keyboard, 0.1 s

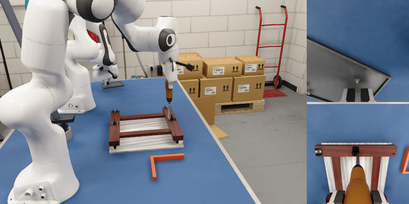R 59 379 1132, 3 100 0, 11 0 -99, 35. L -345 590 1816, 0 100 0, -68 0 -74, 8. Camera 618, -1 38 93, 100 3 0

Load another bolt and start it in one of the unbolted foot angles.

R> f1 w1 x35 L> a1 f2
